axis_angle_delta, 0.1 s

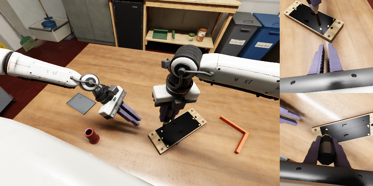R 400 24 166, 0 0 -100, 51 -86 0, 30. L 374 141 96, 6 -68 -73, -100 -9 -1, 12. Base. Head 23 50. Camera 141 29 597, 59 25 -77, 39 -92 0

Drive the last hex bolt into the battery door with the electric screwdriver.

right position: 0.0 0.0 0.1; rotation: -0.53 -0.85 0.01 0.1; gripper: 2.0
left position: 0.6 5.3 0.3; rotation: 0.86 0.16 0.49 8.2
head: -0.1 0.0
